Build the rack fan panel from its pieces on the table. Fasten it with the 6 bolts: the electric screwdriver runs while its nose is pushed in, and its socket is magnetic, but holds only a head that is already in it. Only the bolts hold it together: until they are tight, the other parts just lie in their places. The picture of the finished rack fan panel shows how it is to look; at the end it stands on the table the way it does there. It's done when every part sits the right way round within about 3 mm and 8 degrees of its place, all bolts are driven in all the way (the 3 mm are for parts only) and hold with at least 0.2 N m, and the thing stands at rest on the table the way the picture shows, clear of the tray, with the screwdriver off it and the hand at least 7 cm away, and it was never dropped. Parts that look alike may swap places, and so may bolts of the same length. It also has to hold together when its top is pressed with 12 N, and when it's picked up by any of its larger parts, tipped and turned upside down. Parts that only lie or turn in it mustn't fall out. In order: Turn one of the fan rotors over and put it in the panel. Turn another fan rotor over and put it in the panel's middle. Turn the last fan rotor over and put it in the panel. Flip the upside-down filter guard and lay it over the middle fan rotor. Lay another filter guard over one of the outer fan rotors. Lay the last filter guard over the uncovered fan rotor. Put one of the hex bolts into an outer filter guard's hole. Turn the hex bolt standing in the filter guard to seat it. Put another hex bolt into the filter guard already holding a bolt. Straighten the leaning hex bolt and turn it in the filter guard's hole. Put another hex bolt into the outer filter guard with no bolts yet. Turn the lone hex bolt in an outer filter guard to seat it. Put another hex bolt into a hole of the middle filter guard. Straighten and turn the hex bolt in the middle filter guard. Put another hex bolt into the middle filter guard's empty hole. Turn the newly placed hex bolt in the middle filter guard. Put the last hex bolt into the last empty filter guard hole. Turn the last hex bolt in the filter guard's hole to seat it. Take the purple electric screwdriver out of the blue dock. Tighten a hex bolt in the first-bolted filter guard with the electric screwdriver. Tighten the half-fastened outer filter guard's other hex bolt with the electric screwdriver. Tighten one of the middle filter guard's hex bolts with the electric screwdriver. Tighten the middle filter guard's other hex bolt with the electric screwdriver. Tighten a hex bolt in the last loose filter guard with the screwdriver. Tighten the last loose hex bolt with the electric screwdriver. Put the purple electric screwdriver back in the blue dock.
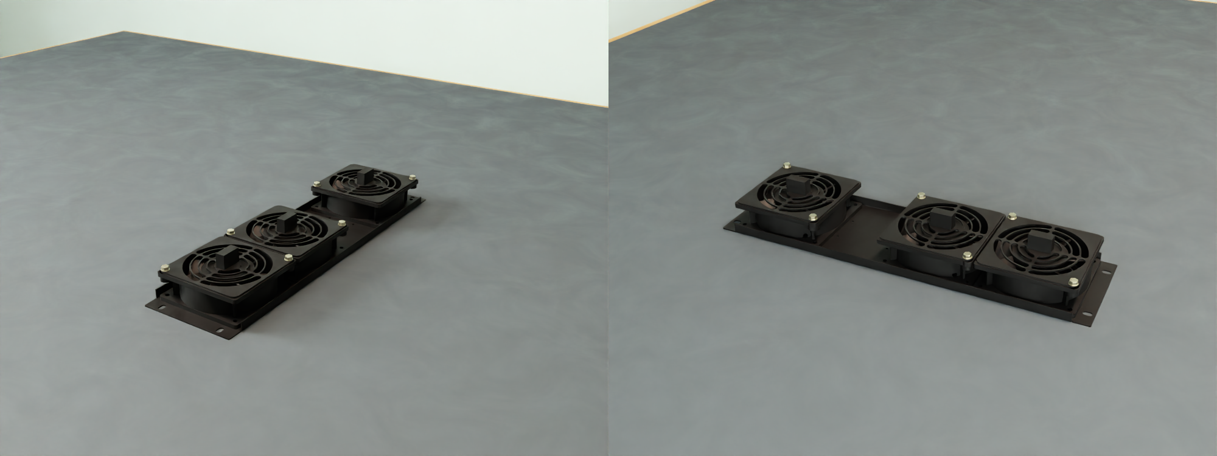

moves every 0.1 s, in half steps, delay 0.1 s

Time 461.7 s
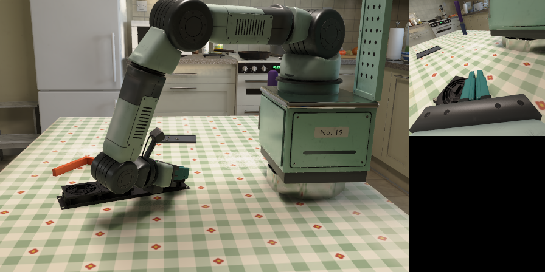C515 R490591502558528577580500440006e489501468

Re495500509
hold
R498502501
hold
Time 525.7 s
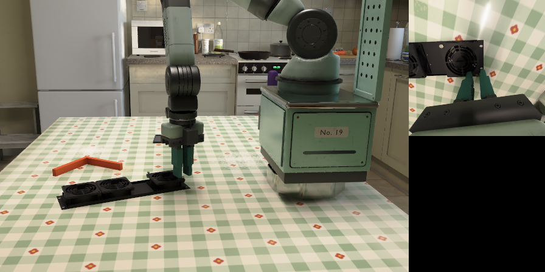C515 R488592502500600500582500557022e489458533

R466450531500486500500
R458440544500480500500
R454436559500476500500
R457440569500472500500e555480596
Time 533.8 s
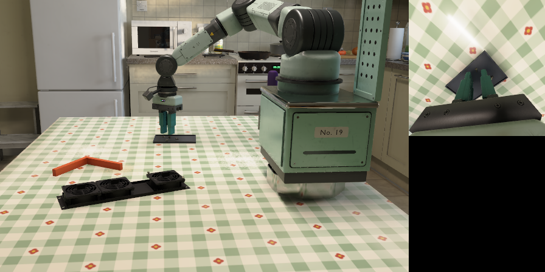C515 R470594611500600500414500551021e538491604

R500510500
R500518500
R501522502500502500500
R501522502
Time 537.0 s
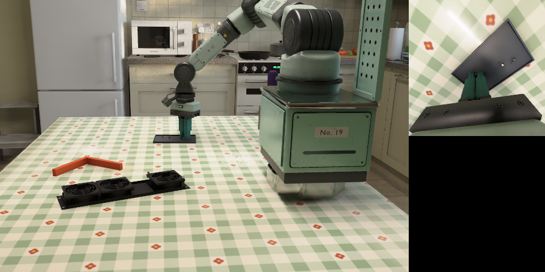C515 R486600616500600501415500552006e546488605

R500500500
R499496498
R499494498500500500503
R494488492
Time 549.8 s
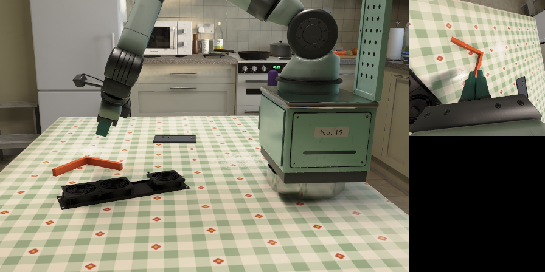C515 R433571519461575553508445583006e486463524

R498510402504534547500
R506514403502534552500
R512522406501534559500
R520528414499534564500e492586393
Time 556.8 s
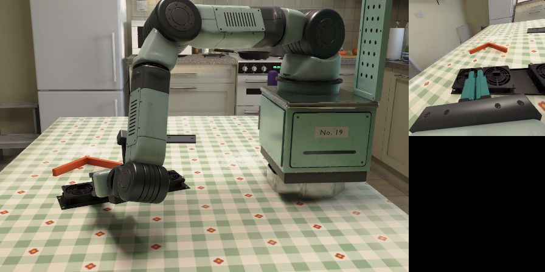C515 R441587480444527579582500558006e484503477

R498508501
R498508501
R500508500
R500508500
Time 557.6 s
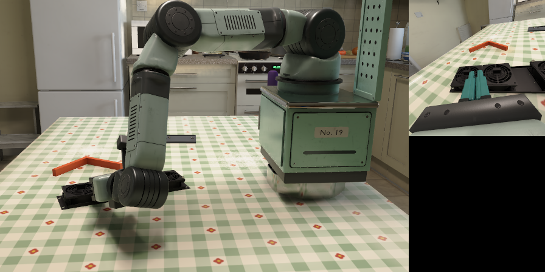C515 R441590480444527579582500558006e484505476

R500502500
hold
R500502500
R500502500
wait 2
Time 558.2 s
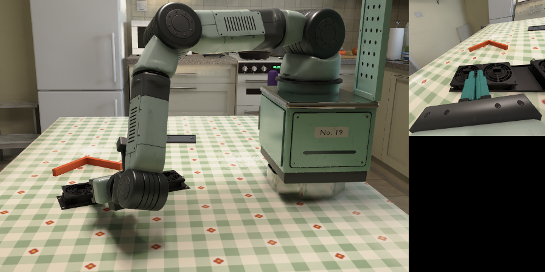C515 R441591480444526579582500558006e484506476

Re510490480
hold
hold
R498502501
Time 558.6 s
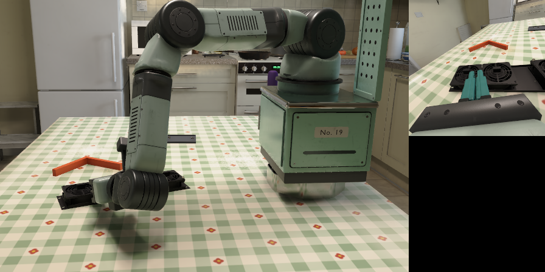C515 R441591480445527579582500558006e486505473

hold
R499502498
hold
R501502497
hold
R502502499
hold
R501502502
hold
R498502501
hold
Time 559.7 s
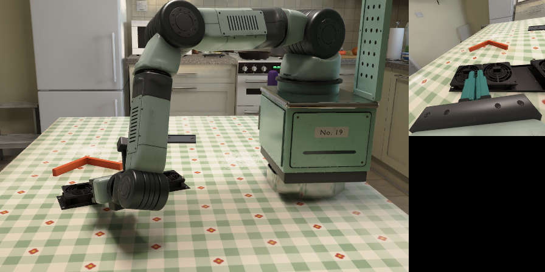C515 R441591480444527579582500558006e486505473

R500502500
hold
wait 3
Re512492479
hold
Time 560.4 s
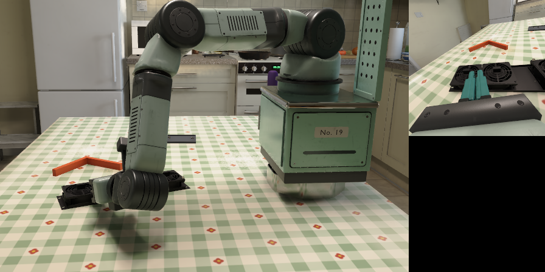C515 R441591480444526579582500558006e487504472

hold
R500500500
hold
R500500500500500500515
R500500500500500500505
hold
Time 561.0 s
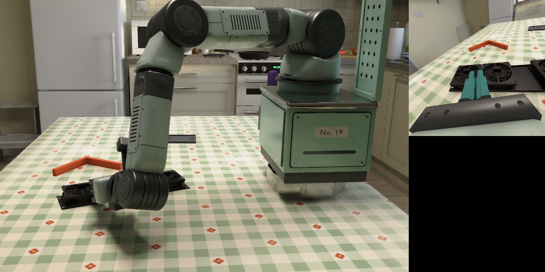C515 R441591480444527579582500558007e487504471

hold
hold
R500498500
R500494500
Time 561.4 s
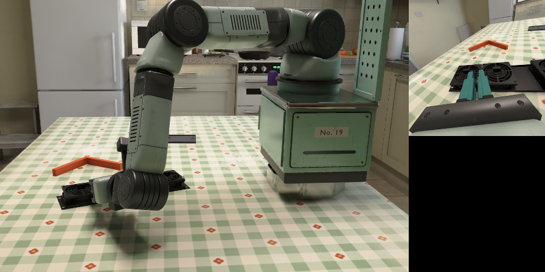C515 R441591480444527579582500558011e487504471

R500488500
R500486500500500500515
R500488500
R500492500
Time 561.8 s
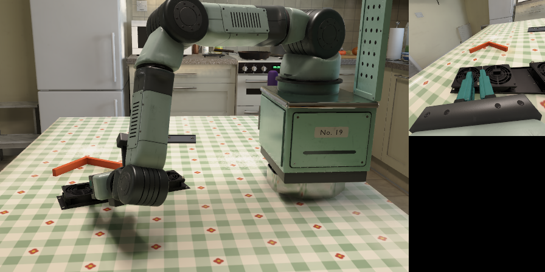C515 R441588480444527579582500558024e487502471

hold
R500498500
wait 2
Re512492479
hold
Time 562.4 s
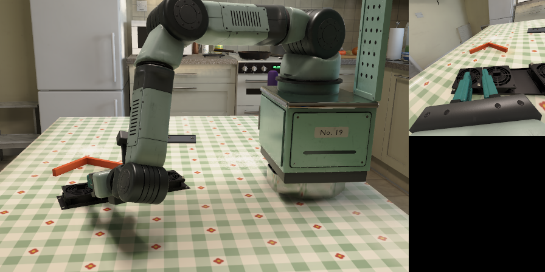C515 R441588480444527579582500558026e488500470

hold
hold
hold
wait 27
R500500500499498498503
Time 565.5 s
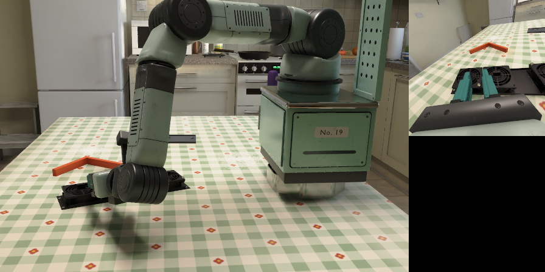C515 R441588480444527579582500558026e489500469

R500500500500496487500
R499498498502490471500
R499498498502480448495
R501498497503472430500
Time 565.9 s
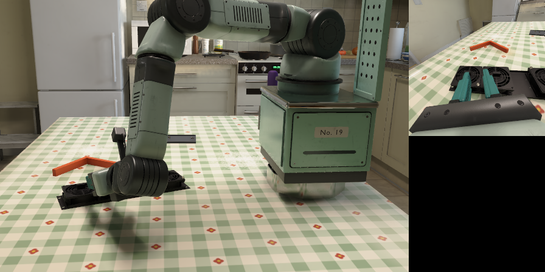C515 R441587480445538575575483564025e487494472

R502498499502464420500
R502498499500458419500
R500500500499452421500
R501502497497446427500
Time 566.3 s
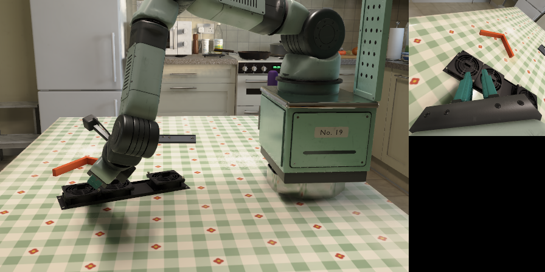C515 R441587479455566560532449580024e484480486

R499502498493440428500
R501504497489438434500e486474593
R500504500485434439500
R502508499483430444500
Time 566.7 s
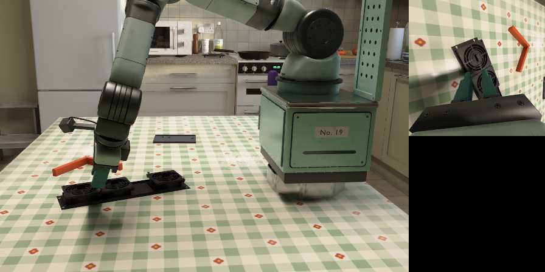C515 R442588479472588537469455584024e481474505

R500508500479424450500
R501508497476422454500
R502508499477420460500
R502508499478414466500e493550589
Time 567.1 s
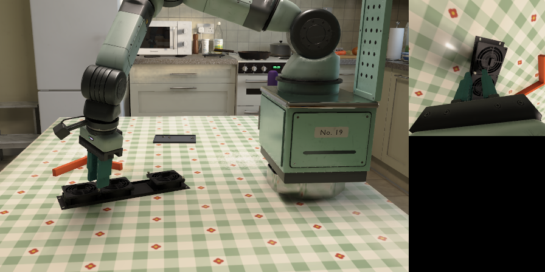C515 R442589478488598515423482561024e480476519

R500506500485406476500
R500504500491400485500
R502502499497396493500
R500500500498394496500
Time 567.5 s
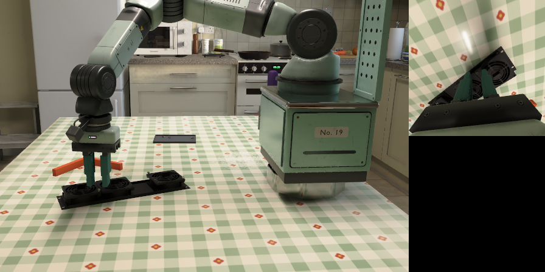C515 R442590478500600501400500497024e479485534

R500500500499392498500
R500502500500392500500
R500500500500396500500
R501500502500398500500e500520515
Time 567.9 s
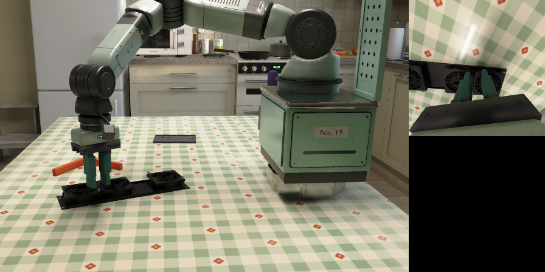C515 R442590478500600500438500421024e478489538

R500500500500394500500
R500500500500394500500
R500500500500394500500
R500502500500396500500
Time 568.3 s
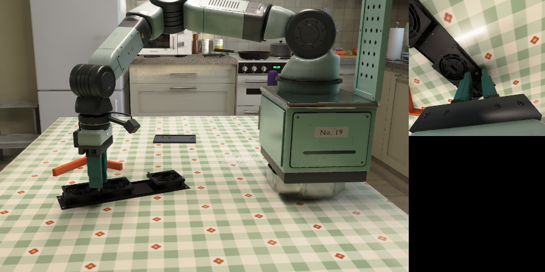C515 R442590478500600500512500401024e478493540

R500500500500396500500
R500500500500404500500e500514509
R500500500500428500500
R500500500500456500500
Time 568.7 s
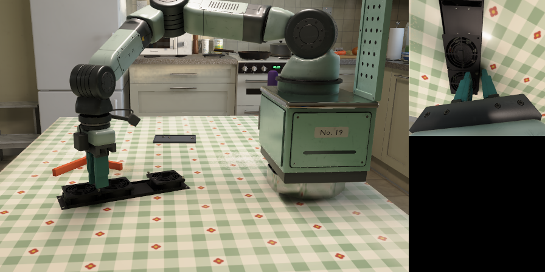C515 R442590478500600500570500429024e478495542

R498500501500478500500
R500500500
hold
hold
hold
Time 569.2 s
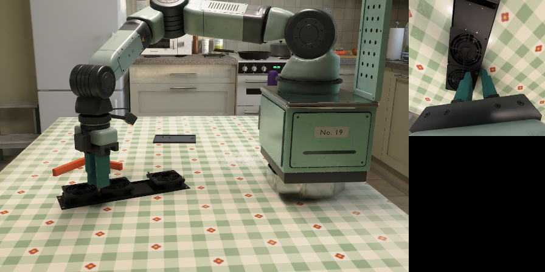C515 R442590478500600500577500436024e478495542

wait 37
R500502500500500500488
hold
R500504500
R500506500
R500510500
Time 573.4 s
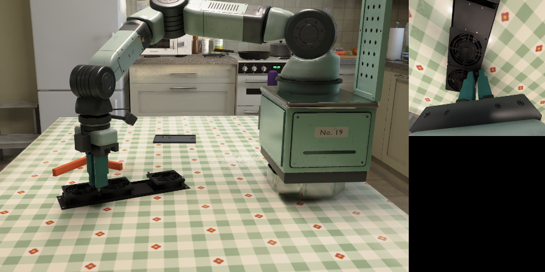C515 R442591478500600500577500436012e478496542

R500510500
R500508500
R500506500
R500504500500500500488
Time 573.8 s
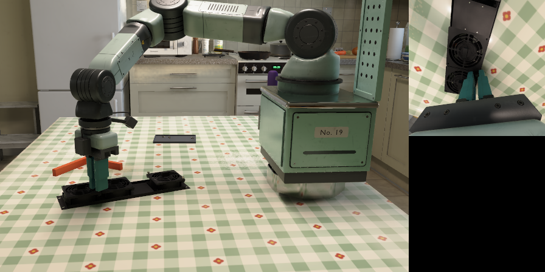C515 R442593479500600500577500436012e478497541

hold
hold
hold
hold
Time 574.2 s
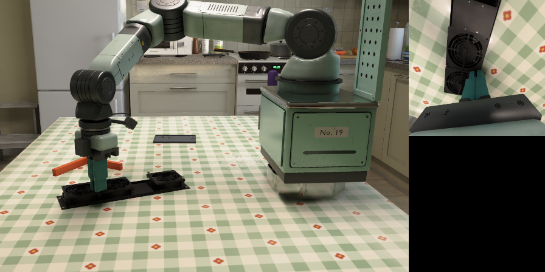C515 R442593479500600500577500436004e478497541

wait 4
Re498464477
hold
hold
R500502500500514500500
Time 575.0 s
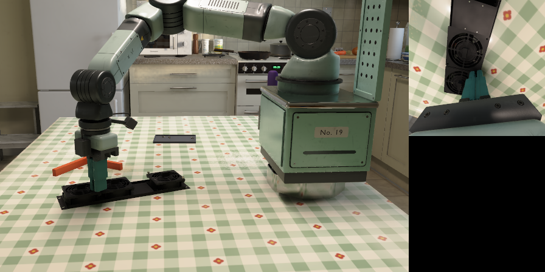C515 R442593478500600500577500436004e478492538

R500504500500530500500
R500504500500556500500
R500504500500580500500
R500504500500592500500
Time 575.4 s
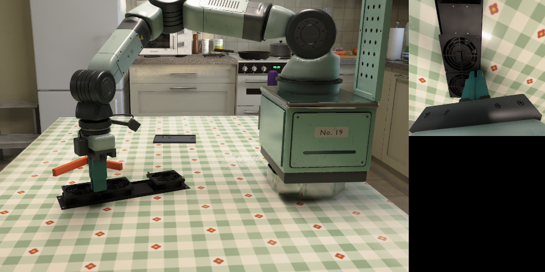C515 R442593478500600500547500412004e478491537

R500504500500596500500
R500504500500596500500
R500504500500598500500
R500504500500594500500
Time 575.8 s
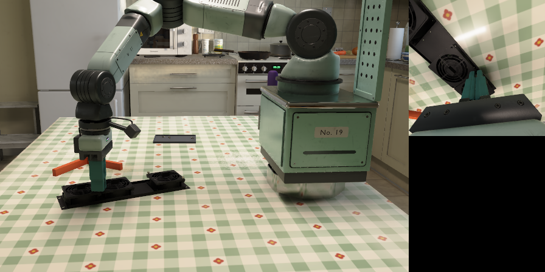C515 R442593478500600500487500401004e478488535

R500504500500594500500
R500504500500594500500
R500504500500596500500
R500504500500594500500
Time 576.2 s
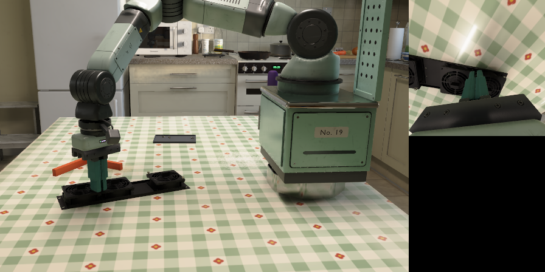C515 R442593478500600500427500431004e478485532

R500504500500596500500
R500504500500596500500
R500504500500598500500
R500504500500598500500
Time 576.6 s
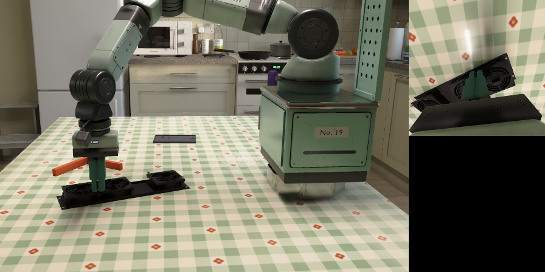C515 R442593478500600500400500503004e479480527

R500504500500592500500
R500504500500582500500
R500504500500570500500
R500504500500542500500
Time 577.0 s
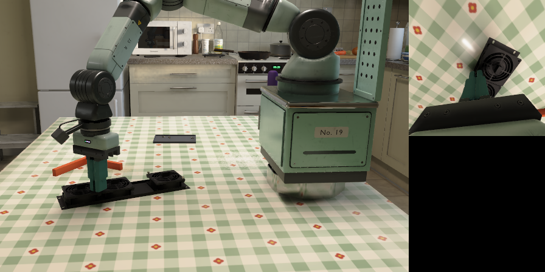C515 R442593478500600500419500559004e479477523

hold
hold
hold
Re500498491
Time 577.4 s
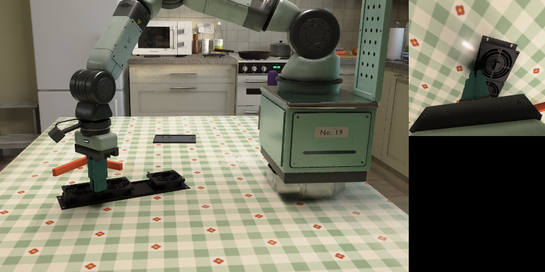C515 R442593478500600500423500564004e479477522

hold
hold
hold
hold
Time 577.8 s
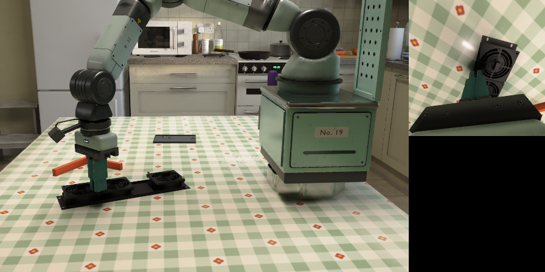C515 R442593478500600500423500564004e480476521

hold
hold
hold
hold
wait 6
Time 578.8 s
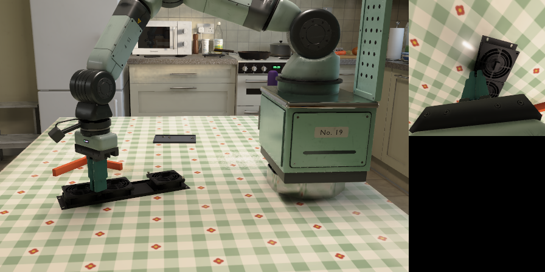C515 R442593478500600500423500564004e480476521

hold
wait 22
R500504500500506500500
R500504500500518500500
R500504500500538500500
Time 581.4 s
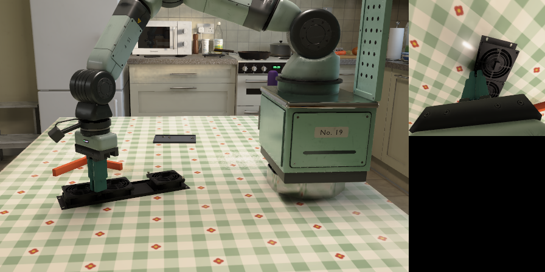C515 R442593478500600500427500569004e480476521

R500504500500566500500
R500504500500586500500
R499504498500594500500
R499504498500594500500
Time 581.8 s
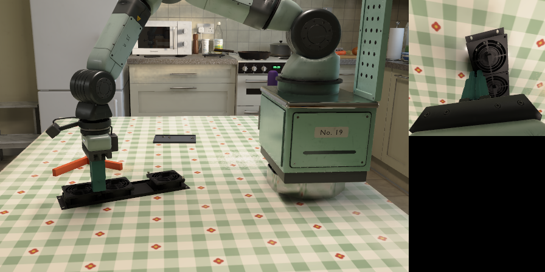C515 R442593478500600499467501594004e480474518

R500504500500596500500
R500504500500598500500
R500504500502598499500
R500504500502596499500
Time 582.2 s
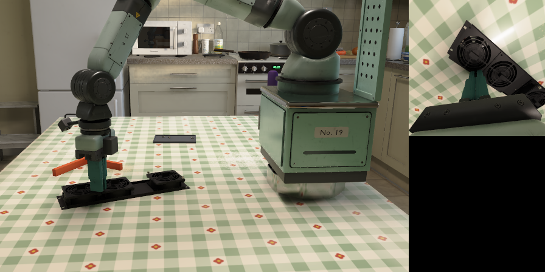C515 R442593478501600499544500590004e482471510

R500504500500596500500
R500504500500598500500
R500504500502598499500
R499504498502596499500
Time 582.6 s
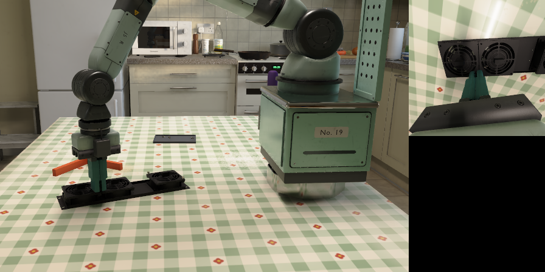C515 R442593478501600500591500541004e483469503

R499504498501596502500
R499504498501596502500
R499504498500594500500
R499504498498586501500
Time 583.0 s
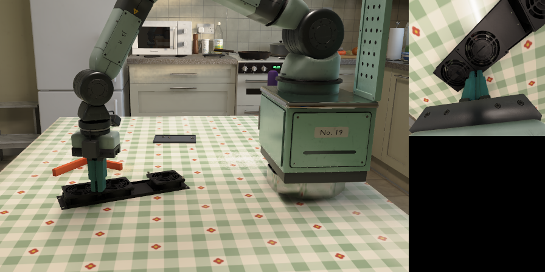C515 R442593478500600500596500473004e485468499

R499504498498570501500
R499502498500540500500
R499500498500516500500
hold
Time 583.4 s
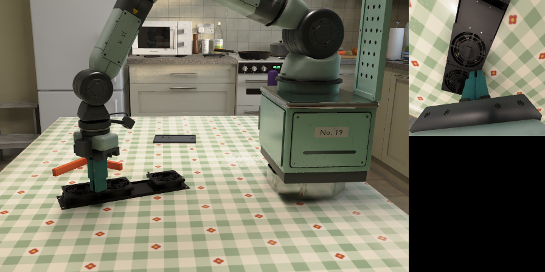C515 R442593478500600501582500443004e485468499

R499500498498500501514
R499500498498500501511
hold
hold
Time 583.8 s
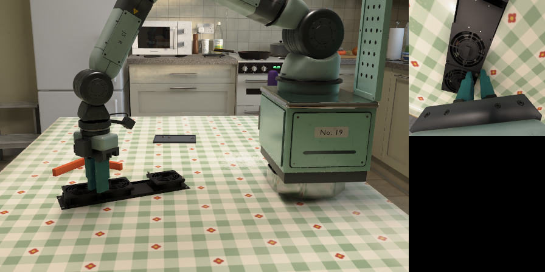C515 R442593478500600500582500443018e485468499

hold
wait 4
Re497502512
hold
hold
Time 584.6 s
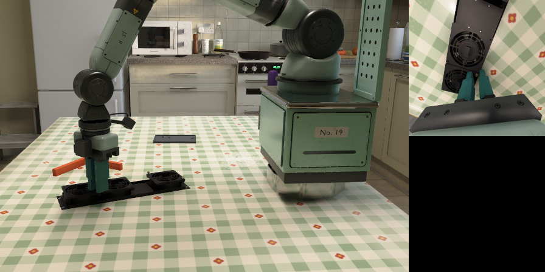C515 R442593478500600500582500443015e484468501

hold
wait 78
R501496502
R503492505500498500506e501494513
R504484518500492500500e501486530
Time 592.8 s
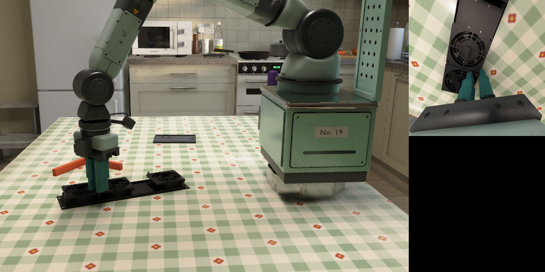C515 R442593478500600500582500443015e484468501

R507476534500484500500e504478547
R512468554500474500500
R518466571500464500500
R521466587500456500500
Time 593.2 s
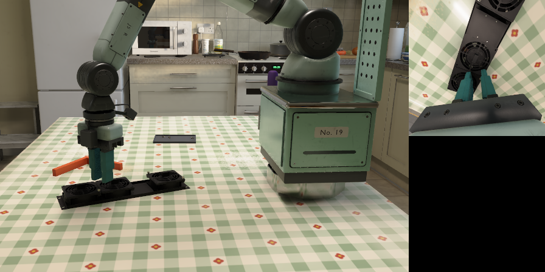C515 R444588485500600500588500453021e485464510

R524470595502450499500e519470599
R527474600502444499500
R529480601500438500500
R534486601500436500500
